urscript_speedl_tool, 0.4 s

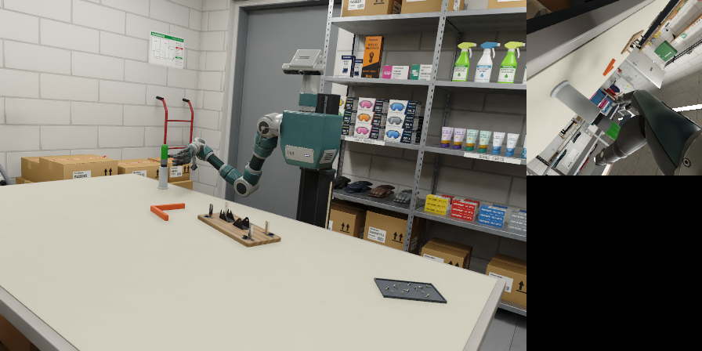R -400 287 1811, -81 8 -59, 59 14 -79, 96, tips 15 -12 123, 21 106 124, 4 106 126, -13 107 122, -28 104 102. Base. Camera 420, 2 18 98, 100 -9 0

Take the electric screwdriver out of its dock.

speedl(in_tool([-0.010, 0.002, 0.085, -0.02, -0.01, -0.02]), a=5)
rq_move(0)
set_thumb([0.000, 0.000, 0.000])
set_index([0.000, 0.000, 0.000])
set_middle([0.000, 0.000, 0.000])
set_ring([0.000, 0.000, 0.000])
set_little([0.000, 0.000, 0.000])
set_base([0.000, 0.000, 0.000])
